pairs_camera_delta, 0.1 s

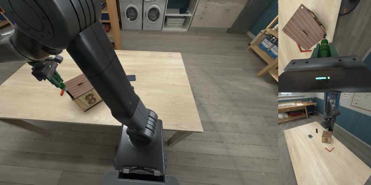R -426 -53 545, -1 59 80, 14 80 -59, 30. Base. Camera 742, 0 -59 -80

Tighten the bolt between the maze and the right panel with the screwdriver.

position x=+0 y=+3 z=+4 rotation rx=+0.0 ry=+0.2 rz=-0.1 grip=-16 | base forward=+0 left=+0 turn_left=+0.0
